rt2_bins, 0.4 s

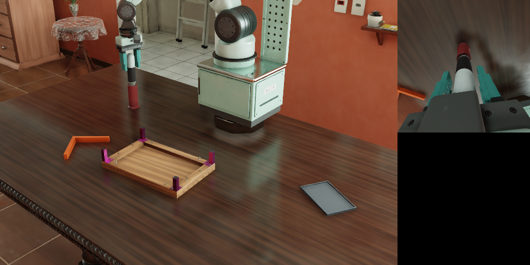R 165 -418 182, 0 0 -100, -98 17 0, 50. Camera 1365 983 815, -67 -58 -46, -65 76 0

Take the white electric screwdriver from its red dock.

0 128 128 128 128 128 128 227
